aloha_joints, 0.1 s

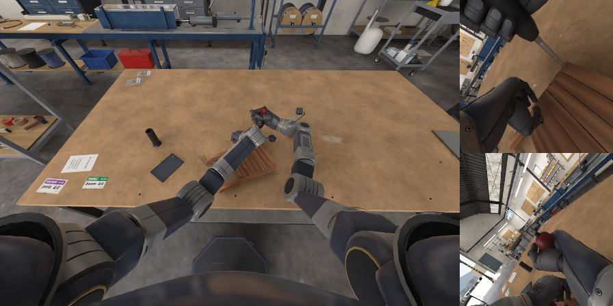R joints 6 45 17 35 81 -83 -14, 628 -86 227, -23 97 0, 97 23 6, 0, tips 35 65 102, 20 39 67, 6 38 67, -9 33 63, -22 31 60. L joints -33 45 -10 46 -27 -73 50, 590 -54 60, -3 17 -98, -99 -14 0, 1, tips 18 -35 106, 18 -59 108, 6 -43 74, -10 -40 66, -22 -39 60. Torso joints 610. Base. Head 0 55. Camera 106 -1 700, 57 0 -82, 0 -100 0
[-0.571, 0.793, -0.173, 0.796, -0.471, -1.270, 0.864, 0.01, 0.018, -0.035, 0.106, 0.018, -0.059, 0.108, 0.006, -0.043, 0.074, -0.010, -0.040, 0.066, -0.022, -0.039, 0.060, 0.105, 0.787, 0.305, 0.607, 1.413, -1.443, -0.246, 0.00, 0.035, 0.065, 0.102, 0.020, 0.039, 0.067, 0.006, 0.038, 0.067, -0.009, 0.033, 0.063, -0.022, 0.031, 0.060, 0.610, 0.000, 0.000, 0.000, -0.001, 0.958]

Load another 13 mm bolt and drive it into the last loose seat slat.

[-0.571, 0.795, -0.172, 0.793, -0.470, -1.270, 0.864, 0.01, 0.018, -0.036, 0.107, 0.018, -0.059, 0.108, 0.006, -0.043, 0.074, -0.010, -0.040, 0.066, -0.021, -0.039, 0.059, 0.103, 0.785, 0.308, 0.596, 1.415, -1.442, -0.254, 0.00, 0.034, 0.068, 0.100, 0.021, 0.046, 0.057, 0.006, 0.044, 0.058, -0.010, 0.042, 0.056, -0.022, 0.042, 0.048, 0.609, 0.000, 0.000, 0.000, -0.002, 0.958]
